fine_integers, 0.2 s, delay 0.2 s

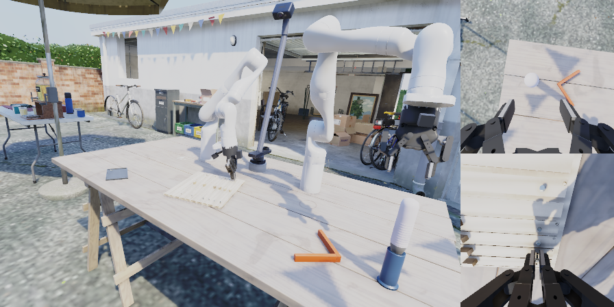R 258 15 43, -6 17 -98, -94 -35 0, 6. L 460 672 297, 34 5 -94, 14 -99 0, 71. Camera 1170 656 466, -78 -57 -27, -60 80 6
25834,1511,4278,-24845,17324,2288,591,45991,67234,29665,-30627,-2097,-5348,7058

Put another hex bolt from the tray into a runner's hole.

25839,1341,3990,-24832,17307,2289,0,45992,67238,29668,-30631,-2100,-5349,7059
